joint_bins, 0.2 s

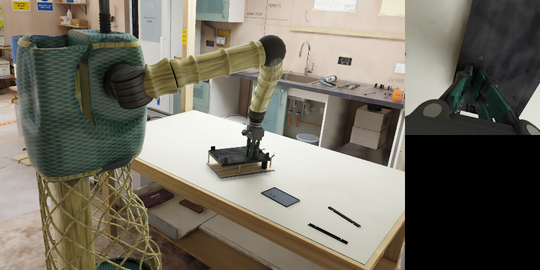R joints 109 20 38 95 112 46 68, 758 -91 96, -3 0 -100, 19 98 0, 13. Torso joints 735. Base. Camera -385 -1392 800, 51 79 -34, 85 -53 4

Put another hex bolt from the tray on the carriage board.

130 128 128 130 128 129 129 31 128 128 128 128
